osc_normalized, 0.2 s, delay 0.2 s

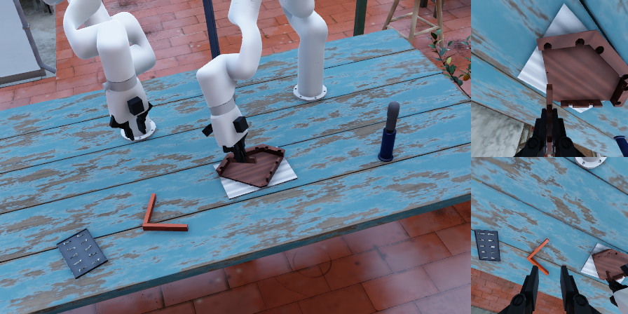R 389 -329 261, 0 0 -100, -42 91 0, 31. L 438 -46 118, 31 18 -93, -65 75 -7, 6. Camera 1536 -288 1113, -73 15 -67, 27 96 -7

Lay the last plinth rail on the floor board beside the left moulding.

[0.001, 0.000, 0.000, 0.000, 0.000, 0.000, 0.29, 0.022, -0.002, -0.051, -0.119, 0.146, 0.066, 0.99]
